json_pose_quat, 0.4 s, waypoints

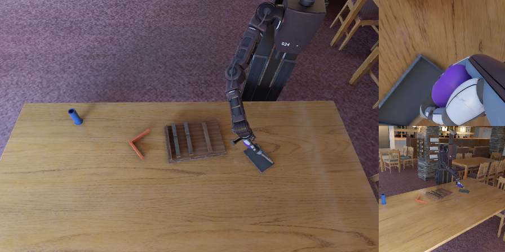R 550 -82 78, 34 72 -61, -73 -21 -65, 23, tips 14 21 104, 20 56 104, 6 57 104, -9 36 47, -18 35 42. Base. Camera 1162 -314 1180, -52 -9 -85, -21 98 2
{"arm": {"position": [0.550, -0.082, 0.078], "rotation": [0.442, -0.776, 0.449, 0.036], "gripper": 0.023, "thumb": [0.014, 0.021, 0.104], "index": [0.020, 0.056, 0.104], "middle": [0.006, 0.057, 0.104], "ring": [-0.009, 0.036, 0.047], "little": [-0.018, 0.035, 0.042]}, "base": [0.000, 0.000, 0.000]}

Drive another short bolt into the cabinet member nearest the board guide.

{"arm": {"position": [0.537, -0.081, 0.067], "rotation": [0.460, -0.715, 0.523, 0.053], "gripper": 0.008, "thumb": [0.014, 0.036, 0.100], "index": [0.019, 0.050, 0.103], "middle": [0.005, 0.049, 0.101], "little": [-0.018, 0.034, 0.043]}}
